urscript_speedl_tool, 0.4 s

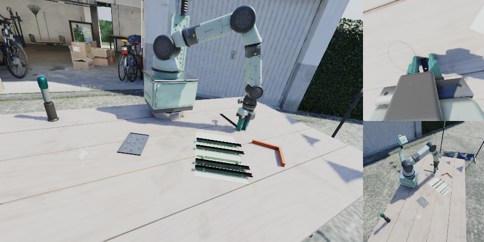R 394 438 807, 0 100 0, -92 0 -38, 27. Camera 451, 5 47 88, 99 -11 0

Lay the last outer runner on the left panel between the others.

speedl(in_tool([-0.087, -0.003, -0.070, 0.00, 0.00, 0.00]), a=5)
rq_move(181)
